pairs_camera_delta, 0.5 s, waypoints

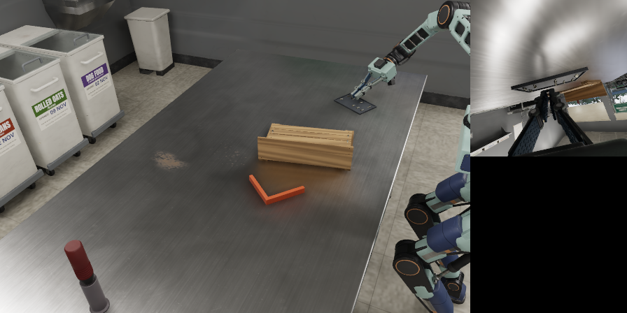R 505 -259 1683, -72 68 -11, 55 47 -69, 6. Base. Camera 859, -6 -80 -59

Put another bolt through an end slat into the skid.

position x=-155 y=+43 z=-80 rotation rx=+20.1 ry=+4.5 rz=-28.0 grip=-2 | base forward=+0 left=+0 turn_left=+0.0
